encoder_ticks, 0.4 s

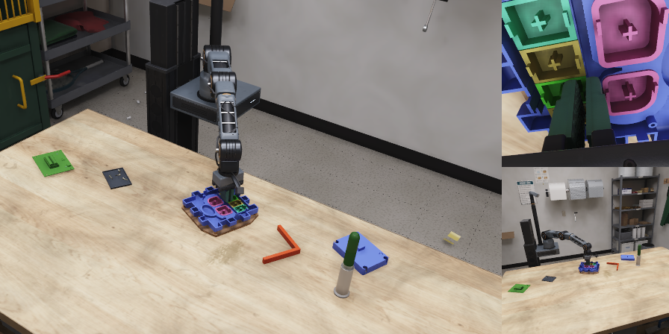R joints 52 78 32 0 71 -27, 453 -506 807, -1 0 -100, -42 -91 0, 6. Torso joints 480. Base. Camera 1252 -1846 1964, -39 74 -55, 85 51 8
2640,2934,2411,2043,2852,1738,6,480,0,0,2048

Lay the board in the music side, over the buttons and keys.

2652,2871,2493,2035,2823,1701,8,480,0,0,2048
